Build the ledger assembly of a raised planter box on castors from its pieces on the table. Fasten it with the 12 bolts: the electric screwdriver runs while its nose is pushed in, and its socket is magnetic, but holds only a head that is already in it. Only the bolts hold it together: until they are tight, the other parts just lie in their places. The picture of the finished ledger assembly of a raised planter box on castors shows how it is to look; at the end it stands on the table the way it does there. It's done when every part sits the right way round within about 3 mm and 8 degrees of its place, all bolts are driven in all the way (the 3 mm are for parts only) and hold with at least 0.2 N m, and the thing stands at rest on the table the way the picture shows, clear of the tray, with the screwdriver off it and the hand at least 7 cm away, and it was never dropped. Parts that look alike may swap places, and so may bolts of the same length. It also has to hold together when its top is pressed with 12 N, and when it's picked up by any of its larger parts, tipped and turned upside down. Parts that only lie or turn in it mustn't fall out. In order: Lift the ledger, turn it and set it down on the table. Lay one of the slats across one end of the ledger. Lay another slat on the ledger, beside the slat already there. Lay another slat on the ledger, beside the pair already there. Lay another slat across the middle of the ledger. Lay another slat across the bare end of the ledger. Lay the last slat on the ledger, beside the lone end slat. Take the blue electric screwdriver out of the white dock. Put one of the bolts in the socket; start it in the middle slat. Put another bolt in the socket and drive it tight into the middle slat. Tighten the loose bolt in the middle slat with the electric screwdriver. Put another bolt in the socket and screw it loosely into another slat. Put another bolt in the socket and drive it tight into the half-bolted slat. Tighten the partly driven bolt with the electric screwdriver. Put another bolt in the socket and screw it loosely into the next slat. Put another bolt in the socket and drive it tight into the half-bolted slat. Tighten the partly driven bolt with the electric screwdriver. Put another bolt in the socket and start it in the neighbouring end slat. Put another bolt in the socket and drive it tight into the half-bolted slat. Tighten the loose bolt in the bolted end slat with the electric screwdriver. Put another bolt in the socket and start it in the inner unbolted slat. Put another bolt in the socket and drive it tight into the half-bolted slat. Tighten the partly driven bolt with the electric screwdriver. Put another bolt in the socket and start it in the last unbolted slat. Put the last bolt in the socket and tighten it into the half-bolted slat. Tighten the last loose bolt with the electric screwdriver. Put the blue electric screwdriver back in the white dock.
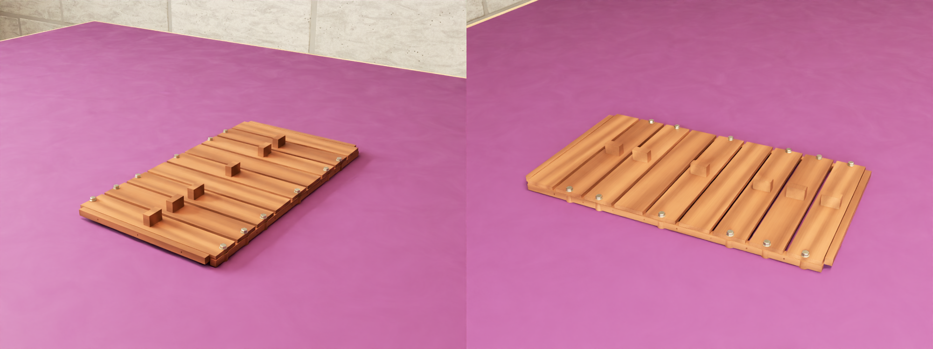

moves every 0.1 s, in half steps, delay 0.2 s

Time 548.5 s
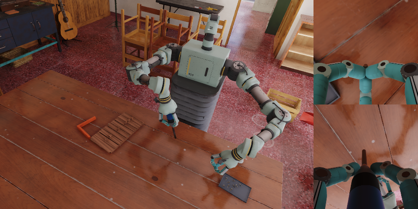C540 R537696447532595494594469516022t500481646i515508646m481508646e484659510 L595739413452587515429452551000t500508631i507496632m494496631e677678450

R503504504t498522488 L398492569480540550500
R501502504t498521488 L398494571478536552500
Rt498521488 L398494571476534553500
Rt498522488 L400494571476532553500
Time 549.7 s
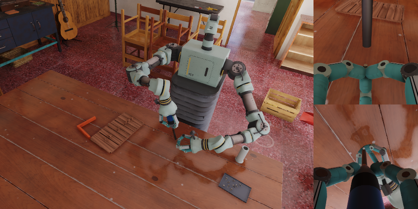C540 R537698447532595494594469515022t500481646i515508646m481508646e484661510 L548735443413541527506454589000t500508631i507496632m494496631e664706457

Rt498522488i481488487 L498496502
Rt498521488
Rt498521488
Rt498521488
Rt498521488
Rt498522488
Rt498522488
Rt498521488
Rt498521488
Rt498522488
Rt498522488
Rt498521488
Rt498521488
Rt498522488
Rt498522488
Rt498521488
Rt498521488
Rt498522488
Rt498522488
Rt498521488i480489488
Rt498521488
Rt498522488
Rt498522488
Rt498522488
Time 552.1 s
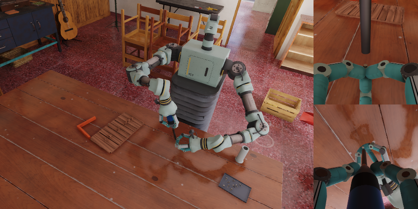C540 R537698447532595494594469516022t500481646i515508646m481508646e484661510 L547734444413541527506454589000t500508631i507496632m494496631e663706457

Rt498522488
Rt498522488
Rt498522488
Rt498522488
Rt498522488
Rt498522488
Rt498522488
Rt498522488
Rt498522488
Rt498522488
Rt498522488
R501504504t498522488
R501512504t498522488
R502520502t498522488
R502522502t498522488
R502518502t498522488
R502516502t498522488
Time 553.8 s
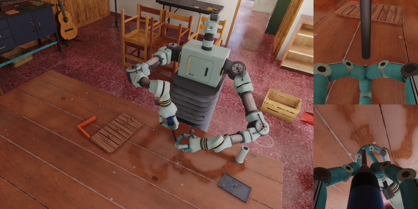C540 R537701447532595494594469515022t500481646i515508646m481508646e484662510 L547734444413541527506454589000t500508631i507496632m494496631e663706457

R502510502t498522488
R502506502498496502500t498522488
R500500502488468504500t498522488
R500498502479432508500t498522487
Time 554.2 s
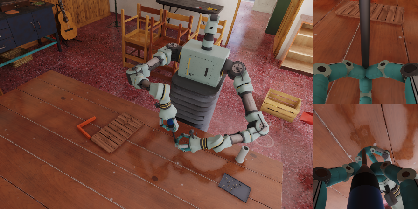C540 R538704447532595494594469515022t500481646i515508646m481508646e485664510 L547734444413541527506454589000t500508631i507496632m494496631e663706457

R498498502469402509500t498522487
R498498500469400509500t498522487
R500496502487456504500t498521488
R503496504508528499500t498521488
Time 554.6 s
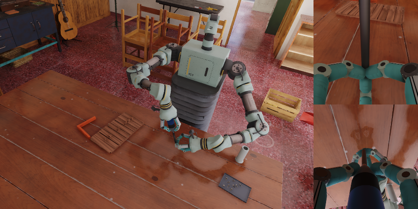C540 R538704447531595494581477554021t500481646i515508646m481508646e485662510 L547734444413541527506454589000t500508631i507495632m493496631e663706457

R503496506525586492500t498521488i480488487
R501498506533606491500t498521488
R501498504535610488500t498521488e506534499
R500496502535610490500t498522488m527480480
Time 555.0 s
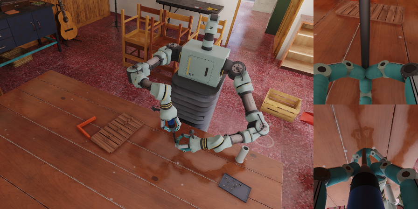C540 R538704447531595494587474541021t500481646i515508646m481508646e485662510 L547734444413541527506454589000t500508631i507495632m493496631e663706457

R503496504531602491500t498522488
R503496506525584494500t498521488m528480479
R501498504508526497500t498521488
R498498502488462504500t498521488m527481480
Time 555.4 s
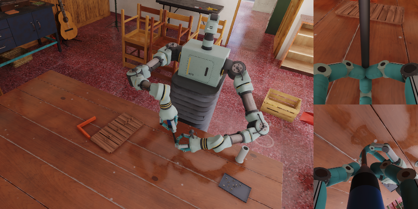C540 R539704447532594493591467476022t500481646i515508646m481508646e486667510 L547734444413541527506454589000t500508632i507496632m493496631e663706457

R496498503473410508500t498522488
R498496502467396509500t498522488
R499496504t498522488m528480479
R499496504492478503500t498522488
